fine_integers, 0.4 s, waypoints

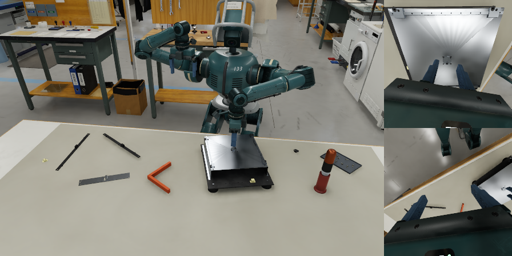R 314 -161 334, 0 0 -100, 0 100 0, 107. L 492 162 131, 0 -1 -100, -97 -26 0, 44. Base. Camera 1473 412 822, -77 -35 -53, -41 91 -2
31409,-16128,33415,-18,-31407,9,10684,49225,16210,13090,24861,-19109,29,4351,0,0,0

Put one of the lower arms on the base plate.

34548,-18632,32805,-364,-31415,13,8679,49227,16209,13089,24860,-19109,30,4351,-5,1,0
